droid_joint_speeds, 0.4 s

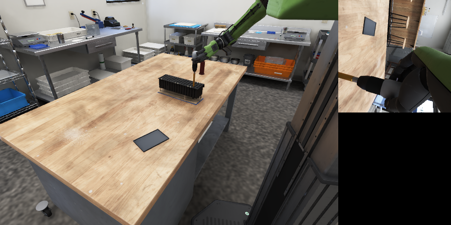R joints -40 66 58 62 -22, 306 -566 286, 85 -17 -49, 19 98 -1, 27, tips 14 25 124, 23 68 125, 6 66 126, -11 43 56. Torso joints 941. Base. Camera 277 502 606, 14 -83 -54, -99 -16 0

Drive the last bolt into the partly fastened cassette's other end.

[0.02, -0.03, 0.00, -0.04, 0.00, 0.87, 0.000, 0.000, 0.000, 0.000, 0.000, 0.000, 0.000, 0.000, 0.000, 0.000, 0.000, 0.000, 0.000, 0.000, 0.000, 0.000]
